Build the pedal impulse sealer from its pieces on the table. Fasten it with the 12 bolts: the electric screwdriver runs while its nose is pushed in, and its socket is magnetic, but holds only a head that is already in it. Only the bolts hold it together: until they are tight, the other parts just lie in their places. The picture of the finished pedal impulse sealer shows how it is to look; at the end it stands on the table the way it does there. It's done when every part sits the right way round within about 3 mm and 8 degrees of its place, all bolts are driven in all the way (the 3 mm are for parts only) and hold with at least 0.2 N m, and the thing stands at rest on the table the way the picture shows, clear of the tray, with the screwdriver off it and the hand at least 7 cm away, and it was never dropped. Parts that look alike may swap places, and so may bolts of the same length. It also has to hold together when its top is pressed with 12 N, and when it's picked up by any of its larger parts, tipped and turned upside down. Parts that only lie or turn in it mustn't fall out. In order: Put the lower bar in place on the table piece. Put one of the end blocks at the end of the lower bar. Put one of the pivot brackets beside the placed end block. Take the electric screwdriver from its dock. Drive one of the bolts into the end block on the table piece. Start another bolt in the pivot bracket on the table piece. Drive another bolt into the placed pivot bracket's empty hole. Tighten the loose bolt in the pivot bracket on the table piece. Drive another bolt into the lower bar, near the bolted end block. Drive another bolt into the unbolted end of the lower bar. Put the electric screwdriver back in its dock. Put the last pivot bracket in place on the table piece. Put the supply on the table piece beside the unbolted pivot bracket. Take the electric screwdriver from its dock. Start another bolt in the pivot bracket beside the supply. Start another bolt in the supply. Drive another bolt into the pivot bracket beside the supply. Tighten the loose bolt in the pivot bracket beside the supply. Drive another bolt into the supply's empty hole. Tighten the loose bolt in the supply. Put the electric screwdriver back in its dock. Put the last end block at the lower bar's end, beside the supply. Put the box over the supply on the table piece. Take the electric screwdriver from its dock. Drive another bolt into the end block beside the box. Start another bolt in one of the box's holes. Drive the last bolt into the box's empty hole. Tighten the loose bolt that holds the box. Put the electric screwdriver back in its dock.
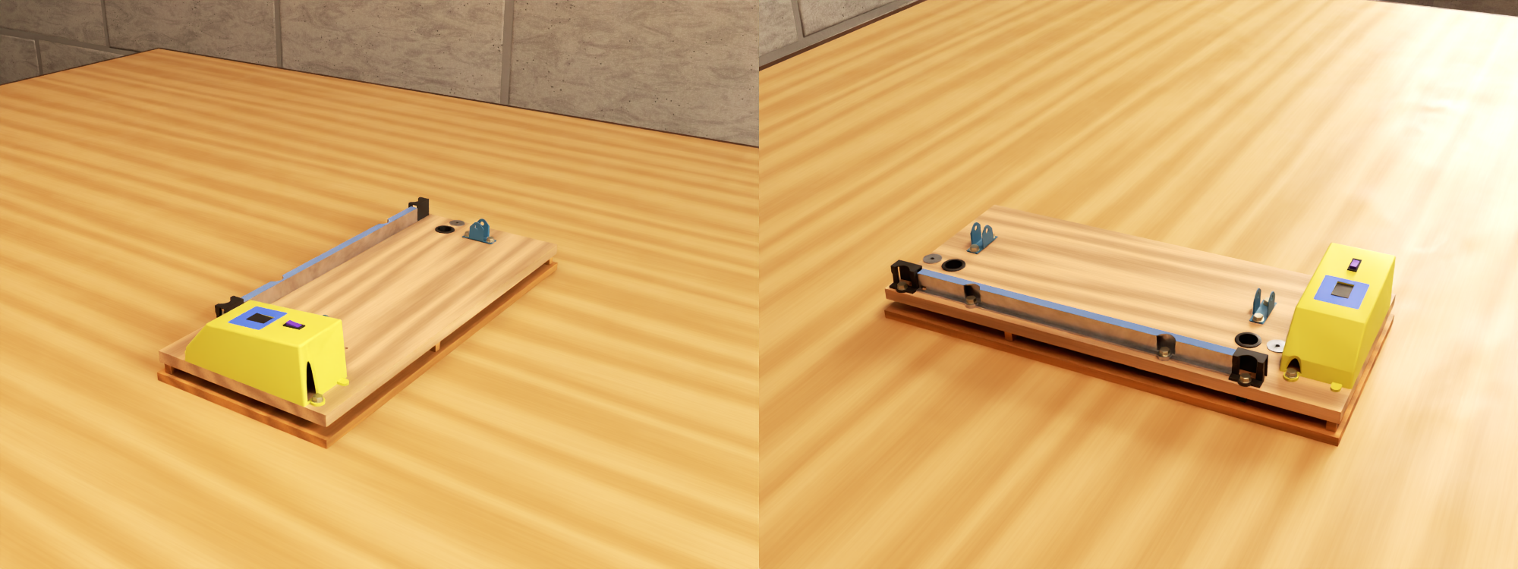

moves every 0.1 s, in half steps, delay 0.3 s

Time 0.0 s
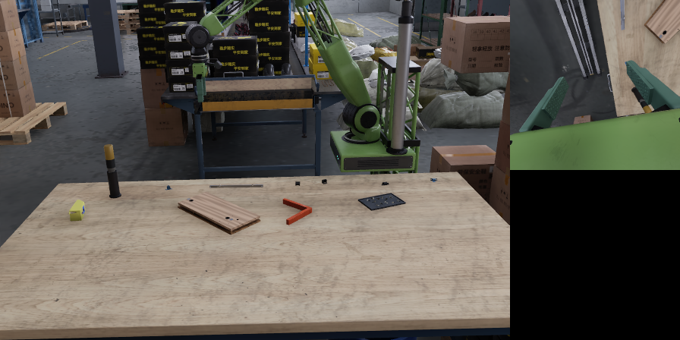C521 R443625777501600502499502400104e543509804

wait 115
R500498500
R500490500e500490500
R500478500e500476500
R500464500e500464500
R500454500e500452500
R500446500e498442499
R500440500e498434499
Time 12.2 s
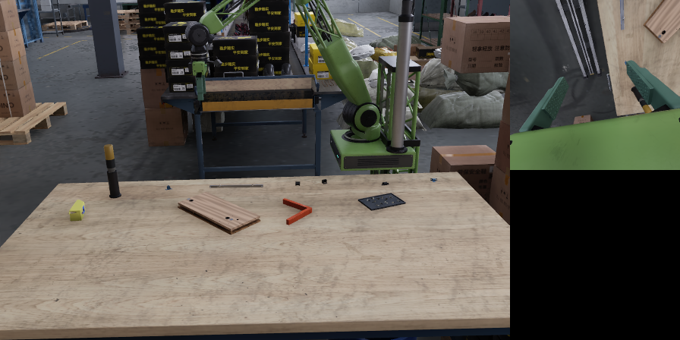C521 R443621777501600502499502400104e543505804

R500436500e496426499
R500436500e492420497
R500440500e488416497
R500446500e485416497
